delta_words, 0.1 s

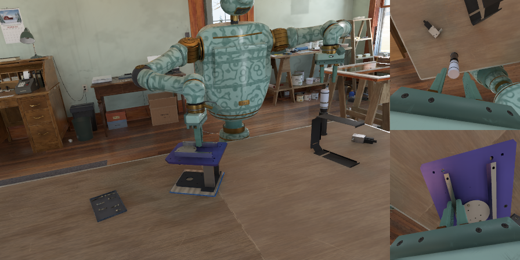R -19 393 948, 1 100 0, -29 0 -96, 8. L 580 266 1249, 0 100 0, -99 0 16, 39. Base. Camera 537, -3 34 94, 100 9 0

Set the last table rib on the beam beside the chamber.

R away 2 tipaway 0 close 8 L right 0
